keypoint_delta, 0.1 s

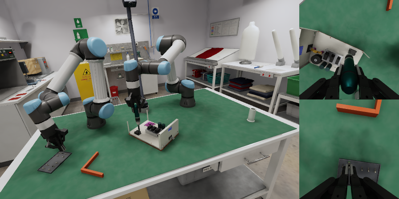R -546 519 644, 19 98 2, -14 5 -99, 2. L -116 392 804, 0 100 0, -96 0 28, 30. Camera 1360, -3 38 92, 100 8 0

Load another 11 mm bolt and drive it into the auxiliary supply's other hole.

R508497506525493499528494508 L500503500510501498491501503
